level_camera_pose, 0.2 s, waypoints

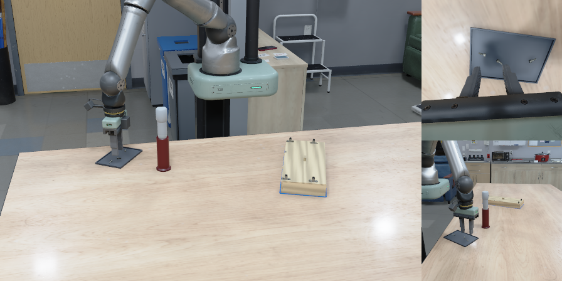R -306 725 1626, 0 100 0, 16 0 99, 36. Base. Camera 771, 0 39 92, 100 0 0
R423681657500600500516500599036 B500500500

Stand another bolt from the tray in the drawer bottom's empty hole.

R423681656500600500532500595036
